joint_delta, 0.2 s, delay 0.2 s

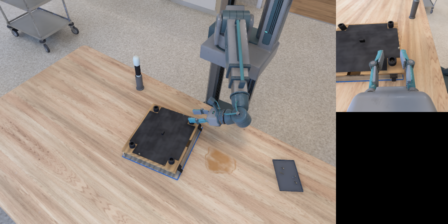R joints -32 76 42 44 -60 -103 -68, 536 81 112, 16 -89 -42, -98 -18 1, 42. Torso joints 605. Base. Camera 1215 450 1032, -52 -40 -76, -59 80 -2

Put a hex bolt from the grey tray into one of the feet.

R500510499499496494490500 B500500500
